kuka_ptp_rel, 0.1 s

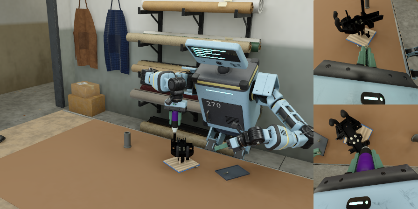R joints 132 26 -90 93 -80 94 -128, 528 -96 221, 3 1 -100, 26 -97 0, 34. L joints 68 53 -43 113 103 -54 117, 485 135 118, 14 -85 -50, -97 0 -26, 4. Torso joints 363. Base. Camera 1863 639 822, -80 -51 -31, -54 84 2

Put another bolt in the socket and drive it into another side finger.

R: PTP_REL {A1 -0.02, A2 0.05, A3 -0.01, A4 0.00, A5 -0.02, A6 -0.01, A7 -0.05}
R: GRIP(0.2)
L: PTP_REL {A1 -2.31, A2 -1.35, A3 1.53, A4 -0.71, A5 3.69, A6 2.30, A7 0.49}
L: GRIP(0.0)
